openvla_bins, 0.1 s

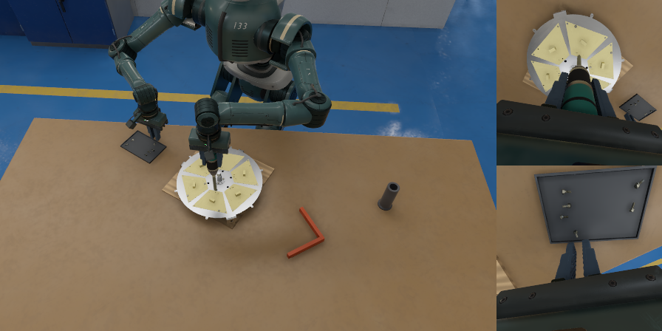R -348 -111 1518, -1 61 79, -91 -33 24, 12. L -109 -12 1224, 0 60 80, -99 -12 9, 36. Base. Camera 1173, 0 -61 -80

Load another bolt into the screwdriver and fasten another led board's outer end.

128 130 127 128 127 127 28 128 128 128 128 128 128 52 128 128 128
